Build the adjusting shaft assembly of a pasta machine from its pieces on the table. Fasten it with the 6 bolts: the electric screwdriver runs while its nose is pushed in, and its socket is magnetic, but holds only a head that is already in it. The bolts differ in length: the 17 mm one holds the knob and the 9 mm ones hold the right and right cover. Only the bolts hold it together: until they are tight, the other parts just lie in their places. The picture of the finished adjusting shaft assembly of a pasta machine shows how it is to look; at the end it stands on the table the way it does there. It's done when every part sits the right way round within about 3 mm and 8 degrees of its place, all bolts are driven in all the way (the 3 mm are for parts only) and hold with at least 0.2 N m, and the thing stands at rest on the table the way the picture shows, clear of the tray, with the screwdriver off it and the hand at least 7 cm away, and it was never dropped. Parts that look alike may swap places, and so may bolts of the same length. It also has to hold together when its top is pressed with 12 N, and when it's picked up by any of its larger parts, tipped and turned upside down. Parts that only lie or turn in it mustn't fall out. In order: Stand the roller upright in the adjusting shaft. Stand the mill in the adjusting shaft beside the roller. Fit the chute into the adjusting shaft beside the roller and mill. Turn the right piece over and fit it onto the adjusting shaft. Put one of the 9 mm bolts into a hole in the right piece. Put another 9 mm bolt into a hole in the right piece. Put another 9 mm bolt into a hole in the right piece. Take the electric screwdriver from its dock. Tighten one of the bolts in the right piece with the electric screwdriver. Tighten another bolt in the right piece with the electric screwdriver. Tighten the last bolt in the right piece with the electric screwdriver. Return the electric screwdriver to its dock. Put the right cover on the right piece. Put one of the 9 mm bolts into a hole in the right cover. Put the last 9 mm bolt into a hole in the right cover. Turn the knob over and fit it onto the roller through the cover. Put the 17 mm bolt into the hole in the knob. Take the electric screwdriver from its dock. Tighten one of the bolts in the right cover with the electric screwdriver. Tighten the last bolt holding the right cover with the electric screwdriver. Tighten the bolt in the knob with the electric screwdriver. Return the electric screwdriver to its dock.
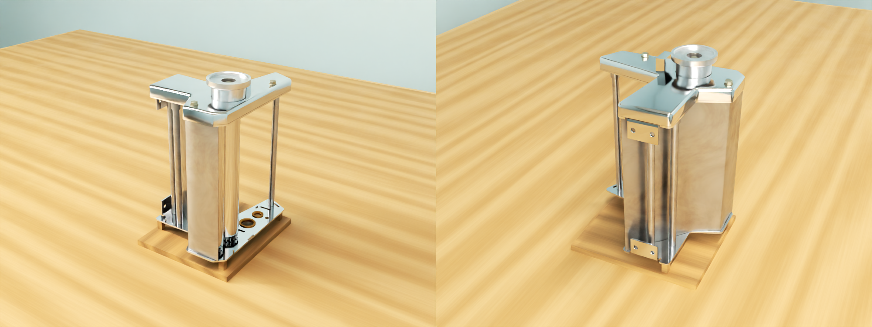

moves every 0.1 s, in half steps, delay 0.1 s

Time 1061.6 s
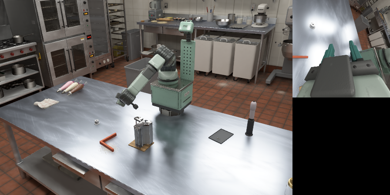C525 R450674620471544585543427553050e522601609

R473506519520478477500
R473506519520478477500
R473508519519478479500
R473508519519478479500
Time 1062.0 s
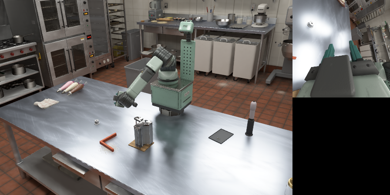C525 R444676624464537586520413546050e519603608

R474510517520476477500
R474512517520478477500
R474512517522478478500
R472510516520478477500
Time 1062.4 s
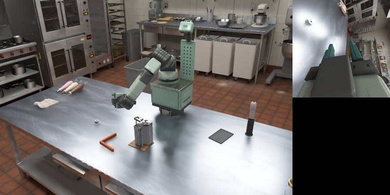C525 R438678628455530584498406533050e517605608

R472510516520478477500
R474512517520478477500
R472514516520478477500
R472514516521478480500
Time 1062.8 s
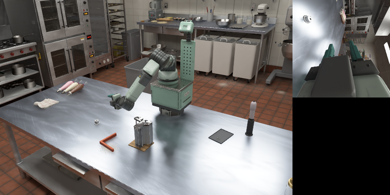C525 R432681631446526580477404516050e515606608

R472516516522478478500
R475518516520478477500
R475518516520478477500
R476516514521478480500
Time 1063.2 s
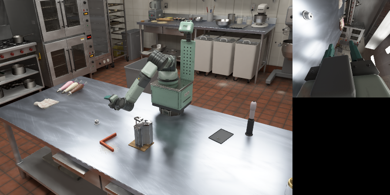C525 R426684635438523574460408495050e512608608

R475518516522478478500
R473518515522478478500
R476520514521478480500
R477520512521476480500
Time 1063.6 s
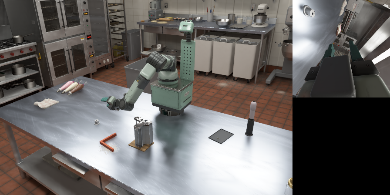C525 R420688638429523567448419473050e510610608

R477520512521476480500
R475520511521476480500
R477522512521476480500
R479522513521476480500
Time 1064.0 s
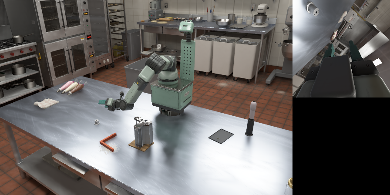C525 R415693641422524558444433451050e509613607

R480522511521476480500
R481524510520474481500
R481524510519474483500
R482524508521474484500
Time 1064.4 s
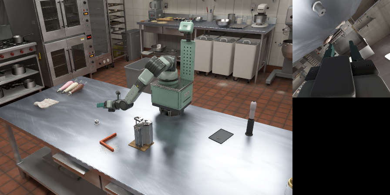C525 R410698643416528546446451431050e509617606

R483526506521474484500
R482526508521472484500
R482526508521472484500
R484528507521472484500
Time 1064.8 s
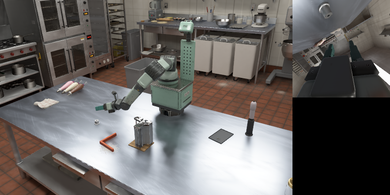C525 R406704645411532533457469415050e508622605

R486530504519472488500
R486532504519470488500
R489532503519468488500
R489532503518470489500
